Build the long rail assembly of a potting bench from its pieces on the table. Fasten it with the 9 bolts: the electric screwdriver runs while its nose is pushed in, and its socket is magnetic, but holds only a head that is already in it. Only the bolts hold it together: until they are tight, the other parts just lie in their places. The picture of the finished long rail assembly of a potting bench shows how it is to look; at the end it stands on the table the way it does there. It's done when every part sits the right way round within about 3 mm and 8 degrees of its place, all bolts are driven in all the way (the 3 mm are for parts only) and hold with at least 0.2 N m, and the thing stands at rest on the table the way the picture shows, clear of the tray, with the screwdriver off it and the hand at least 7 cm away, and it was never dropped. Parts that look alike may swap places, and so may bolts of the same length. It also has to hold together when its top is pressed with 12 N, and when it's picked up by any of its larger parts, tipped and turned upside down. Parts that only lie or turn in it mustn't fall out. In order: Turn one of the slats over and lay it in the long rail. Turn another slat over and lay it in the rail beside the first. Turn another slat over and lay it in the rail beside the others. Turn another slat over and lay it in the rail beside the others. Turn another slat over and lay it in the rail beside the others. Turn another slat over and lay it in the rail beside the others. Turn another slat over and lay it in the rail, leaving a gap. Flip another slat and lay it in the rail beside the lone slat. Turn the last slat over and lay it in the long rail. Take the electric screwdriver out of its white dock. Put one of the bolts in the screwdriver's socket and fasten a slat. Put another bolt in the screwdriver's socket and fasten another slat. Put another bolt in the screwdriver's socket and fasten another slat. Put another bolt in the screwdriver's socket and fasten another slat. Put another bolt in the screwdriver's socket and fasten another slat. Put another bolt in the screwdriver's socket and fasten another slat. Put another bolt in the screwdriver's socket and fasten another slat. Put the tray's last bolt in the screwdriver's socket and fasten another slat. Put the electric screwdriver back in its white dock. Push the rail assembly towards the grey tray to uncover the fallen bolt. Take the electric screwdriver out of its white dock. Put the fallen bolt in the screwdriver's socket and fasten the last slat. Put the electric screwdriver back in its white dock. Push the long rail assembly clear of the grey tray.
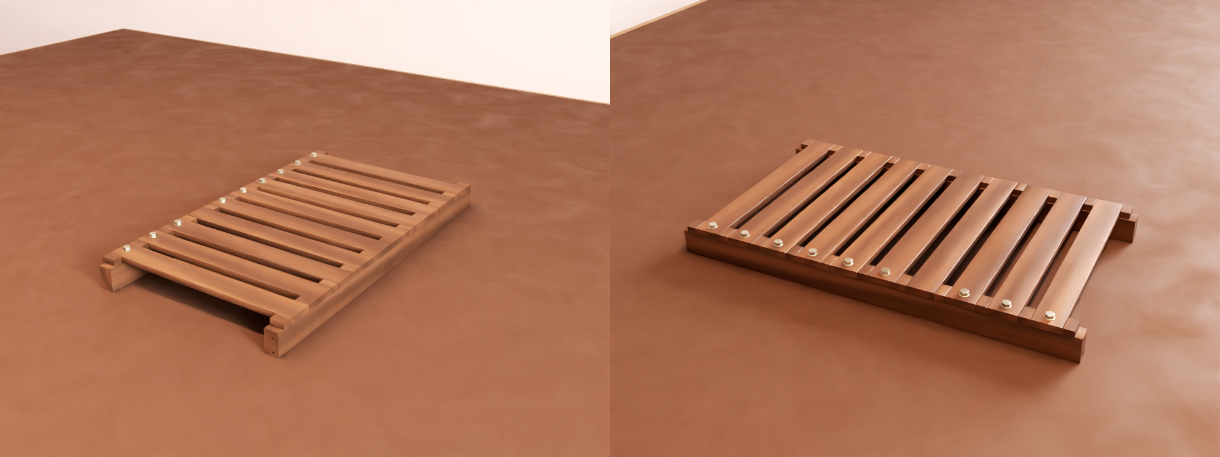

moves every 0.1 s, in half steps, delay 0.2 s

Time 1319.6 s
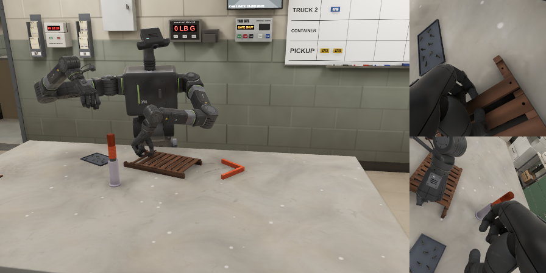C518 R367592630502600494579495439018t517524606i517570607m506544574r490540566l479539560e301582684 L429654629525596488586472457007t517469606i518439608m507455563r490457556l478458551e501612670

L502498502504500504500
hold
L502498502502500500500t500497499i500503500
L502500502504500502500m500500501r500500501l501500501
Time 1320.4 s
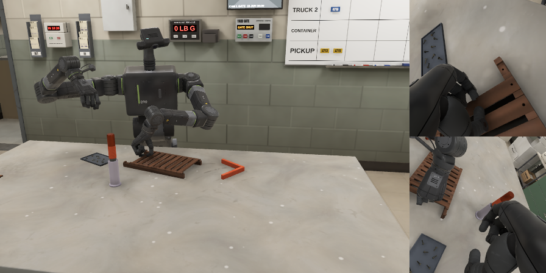C518 R367592630502600494579495439018t517524606i517570607m506544574r490540566l479539560e301582684 L428654630521597492587477456003t518467606i519443607m507455563r490457557l479458552e501613671

Lt500498499i500502499l500500499
Lt500501500i500499500r500500501l500500501
Lr500500501l500500501
Lt500502500i500498500
Lt500503500i500497500
L502500502t499505502i499495500
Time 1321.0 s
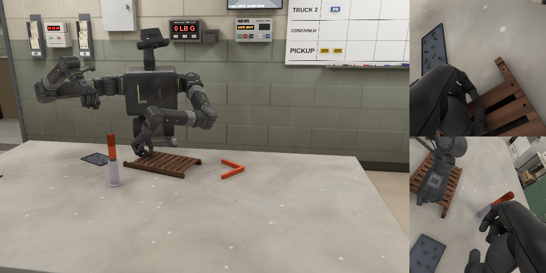C518 R367592630502600495579495439018t517524606i517570607m506544574r490540566l479539560e301582684 L428654630521597492587477456004t518468606i519442608m507455563r490457557l479458552e501613671

Lt499507501i499493500m500501505r500502504l500502503
Lt499507501m500500506r500501505l500501504
Lt499507500m500500506r500501505l500501505
Lt499507500i499497500m500500505r500501505l500501504
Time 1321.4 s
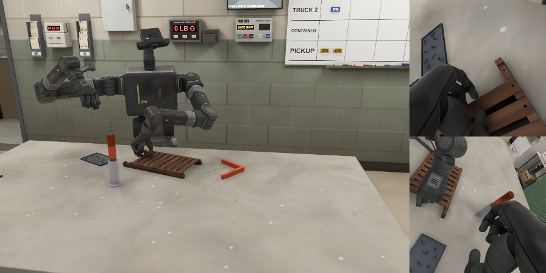C518 R367592630502600495579495439018t517524606i517570607m506544574r490540566l479539560e301582684 L428654630521597492587477455011t517472606i518436608m507456566r490458559l479460554e500613671

L504490500t499506501m500501505r500501504l500501503
L500474502t500502501l501501502
L500462502t500498500
L502460502t501496500
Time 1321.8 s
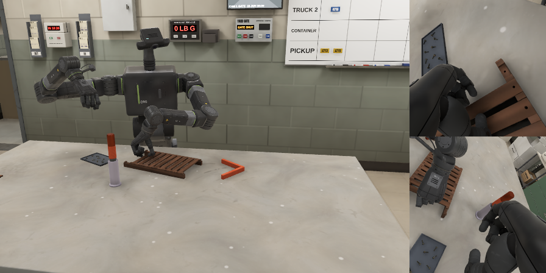C518 R367592630502600495579495439018t517524606i517570607m506544574r490540566l479539560e301582684 L428653630522597492587477456019t516478606i517432608m507456573r490460565l478461558e500613671

L504470500
hold
Lt500499500
hold
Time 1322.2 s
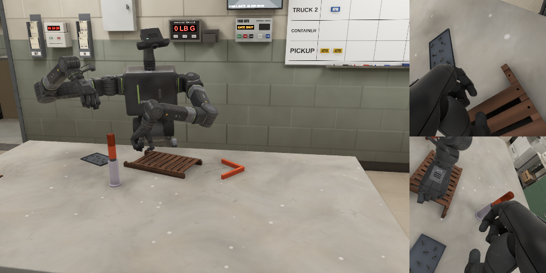C518 R367592630502600494579495439018t517524606i517570607m506544574r490540566l479539560e301582684 L428646630521597492587477456016t517475606i517432608m507456574r490460566l479461559e501610670

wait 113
R500500502 L504494500502498502500
R496502500 L506488499505494507500
R493504495 L510482497511488513500
R491508491 L515474496516484520500
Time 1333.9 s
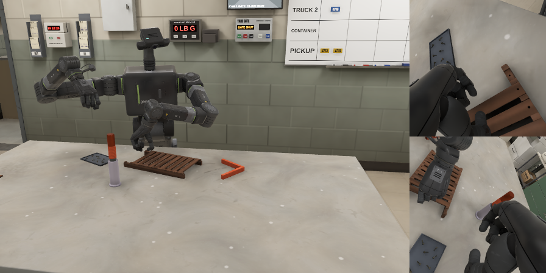C518 R367592630502600495579495439018t517524606i517570607m506544574r490540566l479539560e301582684 L428646630521597492587478456015t517474606i517432608m507456574r490460566l479461559e501610670

R489512489 L517468494520482522500t500501500
R486516486 L517464494521480525500
R482518484498500500500 L517466494521480525500i500499500
R478520483 L517466494521480525500
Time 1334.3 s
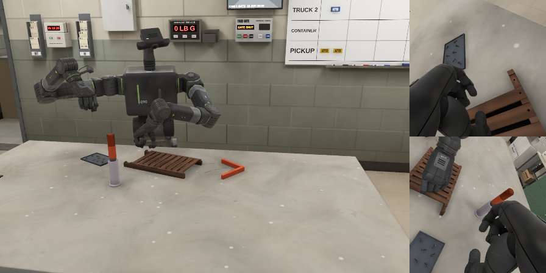C518 R365594628502600495579495439018t517524606i517570607m506544574r490540566l479539560e301583685 L430642629509600504593493464015t517474606i517432608m507456574r490460566l479461559e504611671

R474520481 L519466494521480525500
R474520479e495502507 L517468496521480525500
R474522479500498500500 L519468496521480525500t500501500
R476520479 L519468496521482525500
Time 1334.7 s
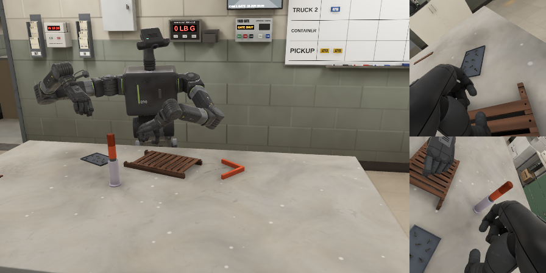C518 R360599624503600494579494439018t517524606i517570607m506544574r490540566l479539560e299584687 L432635629489598519596515478016t517475606i517431608m507456574r490460566l479461559e508614674

R474522481 L519466496521480525500
R474522481 L519468496521480525500
R476522481 L518468498521480525500
R478522481 L518470498521482525500e518514518
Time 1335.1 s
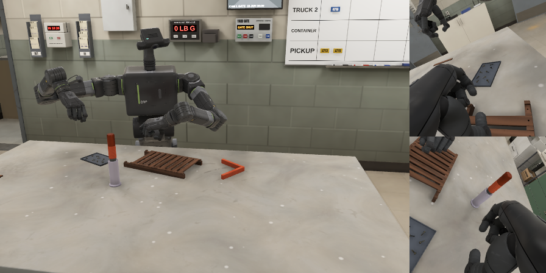C518 R354604619503600494579494439018t517524606i517570607m506544574r490540566l479539560e299585688 L435629628469590531594534496017t517476606i517431608m507456574r490460566l479461559e511617677

R476522479 L519472496521482525500i500499500
R474520479 L517472496521480525500
R472522479 L516476498521480525500
R472522481 L516474498521480525500
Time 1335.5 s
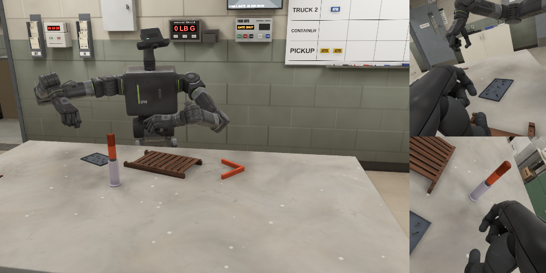C518 R349609614503600494579494439018t517524606i517570607m506544574r490540566l479539560e299587689 L437622628449577538586550515017t517476606i517431608m507456574r490460566l479461559e515621681

R474524481500498500500 L517476496521480525500t500501500
R476524479 L516478498521480525500
R476522479 L516480500521480525500
R476520479 L516478500521480525500
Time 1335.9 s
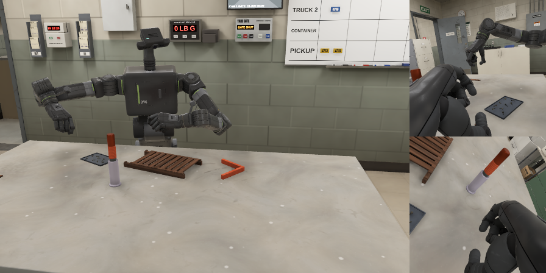C518 R342615609503600494580494440018t517524606i517570607m506544574r490540566l479539560e299589688 L440616627429558540570560537018t517476606i517430608m507456574r490460566l479461559e519628688

R476520479 L516478498521480525500
R476522479 L516482498521480525500
R476522479 L516482500521480527500
R478522479 L516482500521480527500
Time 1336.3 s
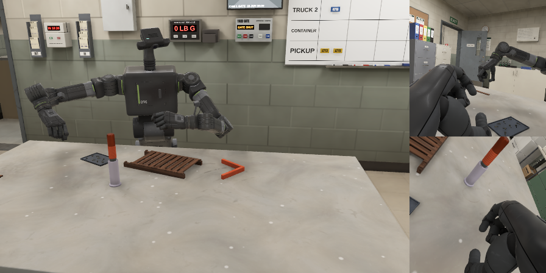C518 R338619604503600494580494440018t517524606i517570607m506544574r490540566l479539560e300590686 L442612626416541536555564554018t517477606i517430608m507456574r490460566l479461559e520632693

R478522479498498500500 L514484500521480525500
R476522479 L514486498521480525500
R476522479 L514484498521480525500
R476524479 L514484500521482525500e504518535
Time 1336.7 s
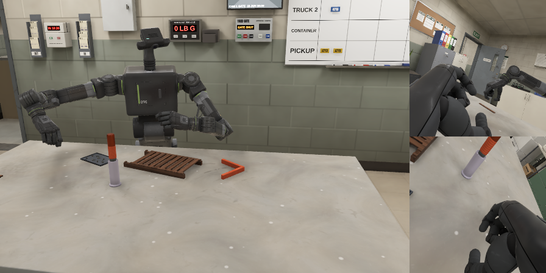C518 R332625600504600494580494441018t517524606i517570607m506544574r490540566l479539560e302592684 L444607626406520528534562570018t517477606i517430608m507456574r490460566l479461559e521638701

R474524479 L514484502521482527500
R474520479 L512484503521480527500
R476518481 L512484503521480525500
R478516483 L512482501521480525500
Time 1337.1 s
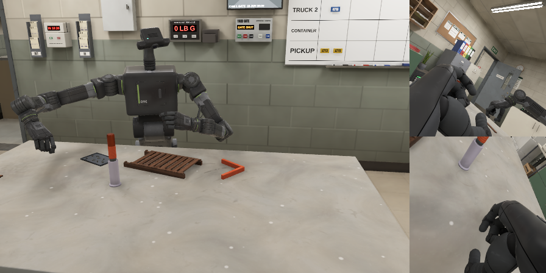C518 R327630594504600494580493441018t517524606i517570607m506544574r490540566l479539560e305594681 L446603625401499516513555583018t517477606i517430608m507456574r490460566l479461559e522643708

R482516486 L512484499521480525500
R485512488 L510484501521480525500
R489506493 L510486501518482522500
R493504495 L508488503512486516500
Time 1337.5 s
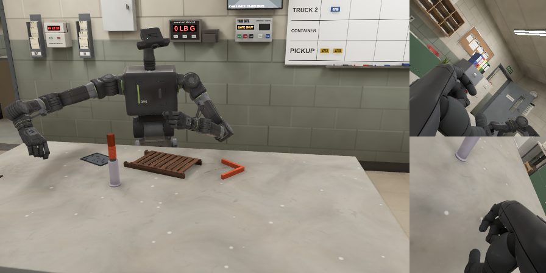C518 R322635590504600494580493441018t517524606i517570607m506544574r490540566l479539560e308595678 L448599624402480500491541591018t517477606i517430608m507456574r490460566l479461559e523645715

R496502496 L506492503509492509500
hold
L502498502500500502500
R502496502500498500500
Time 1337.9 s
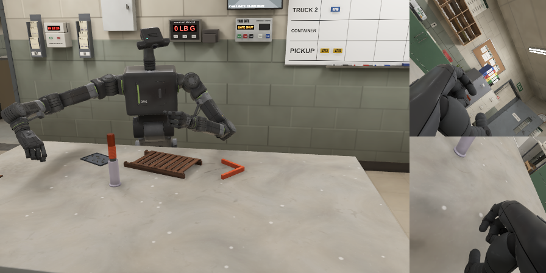C518 R320636589504600494580493441018t517524606i517570607m506544574r490540566l479539560e310595676 L449596623406469487478530593018t517477606i517430608m507456574r490460566l479461559e527643718

L502498502
hold
hold
B500499500
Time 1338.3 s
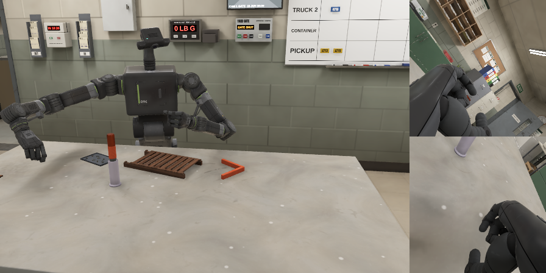C518 R320636588504600494581493442018t517524606i517570607m506544574r490540566l479539560e310595675 L449596623406468487478530593018t517477606i517430608m507456574r490460566l479461559e527644718

B498495502
B494487506
R498498504 B490477510
B486468514
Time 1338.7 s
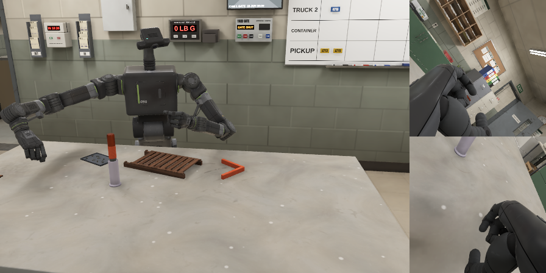C518 R320636588504600494581494442018t517524606i517570607m506544574r490540566l479539560e309595675 L449596623406468487477530593018t517477606i517430608m507456574r490460566l479461559e526644718

B483460517
B480453519
B478447522
B476443524
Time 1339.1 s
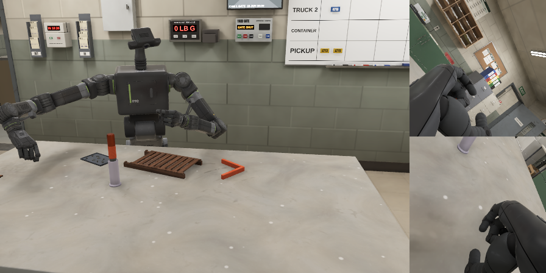C518 R311636589504600494584493445018t517524606i517570607m506544574r490540566l479539560e299595675 L439596630407468483473530592018t517477606i517430608m507456574r490460566l479461559e514644726

B475439526
B475437527
B474436527
B474437527
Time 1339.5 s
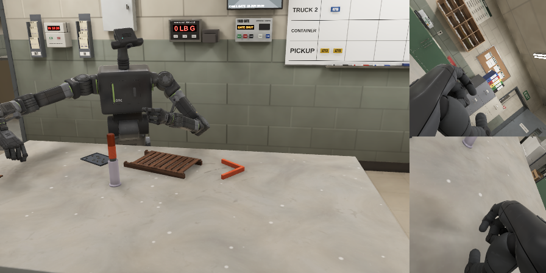C518 R297636588504600494587493452018t517524606i517570607m506544574r490540566l479539560e280595673 L421596638408468476466530589018t517477606i517430608m507456574r490460566l479461559e490644740

B475440525
B476442525
B478447523
B481454520
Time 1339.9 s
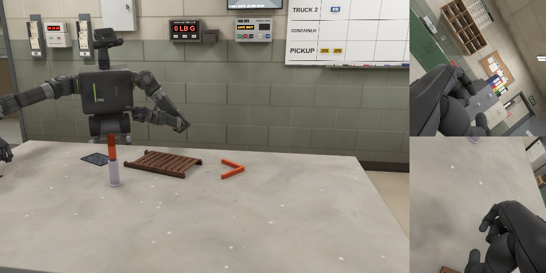C518 R282636586505600495591493459018t517524606i517570607m506544574r490540566l479539560e258595670 L402596646410468469460530586018t517477606i517430608m507456574r490460566l479461559e463644753

B483460516
B486468513
B490477510
B494486506
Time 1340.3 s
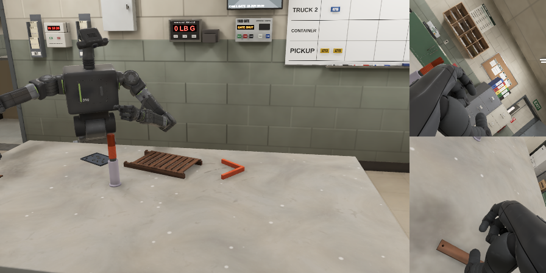C518 R272637584505600495593493464018t517524606i517570607m506544574r490540566l479539560e242595666 L388596650412468464455530584018t517477606i517430608m507456574r490460566l479461559e441644761

hold
hold
hold
hold
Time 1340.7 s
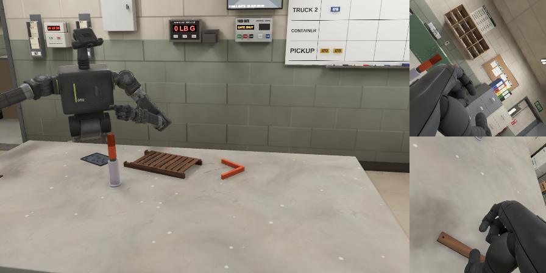C518 R269637583505600495594493465018t517524606i517570607m506544574r490540566l479539560e236595664 L384596652413468462453530583018t517477606i517430608m507456574r490460566l479461559e433644764

hold
hold
hold
hold
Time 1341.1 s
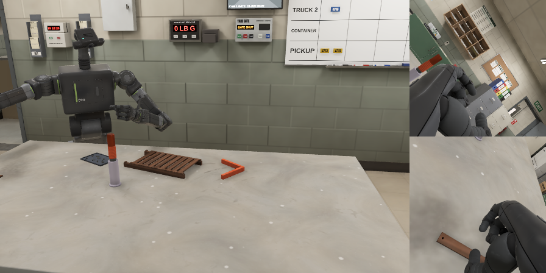C518 R269636583505600495594493465018t517524606i517570607m506544574r490540566l479539560e237595664 L384596652413468463453530583018t517477606i517430608m507456574r490460566l479461559e434644764

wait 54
R502508502
R502524502
R504548504
R505566505500498502500
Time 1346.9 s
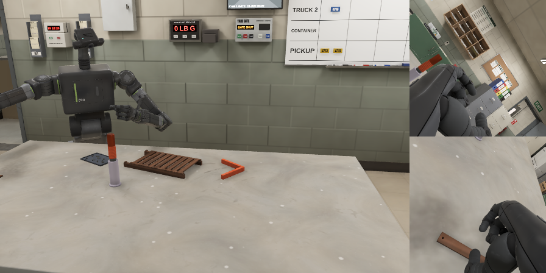C518 R269637583505600495594493465018t517524606i517570607m506544574r490540566l479539560e237595664 L384596652413468463453530583018t517477606i517430608m507456574r490460566l479461559e434644764

R505566505
R504556502
R502540502
R502528504
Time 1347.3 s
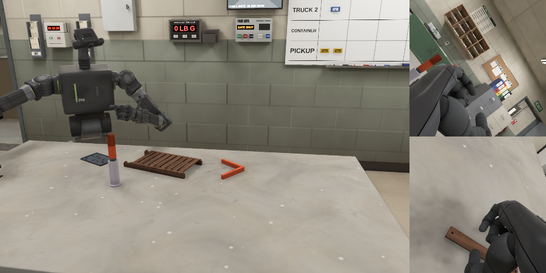C518 R270650584505600495594494466018t517524606i517570607m506544574r490540566l479539560e238600665 L384596652413468463453530583018t517477606i517430608m507456574r490460566l479461559e434644764

R502514504
hold
Ri500500501
Rt501500500
